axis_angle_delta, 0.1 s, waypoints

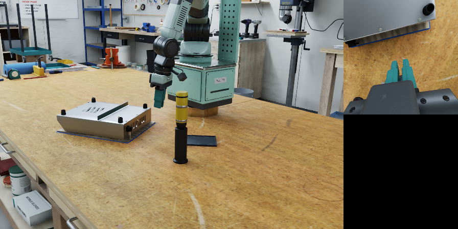R 325 116 875, 6 -12 -99, -89 -46 0, 11. Camera 1094 1133 1217, -61 -74 -29, -78 63 1

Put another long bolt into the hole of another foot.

position: -0.8 3.0 -0.8; rotation: -0.06 -0.05 -1.00 14.0
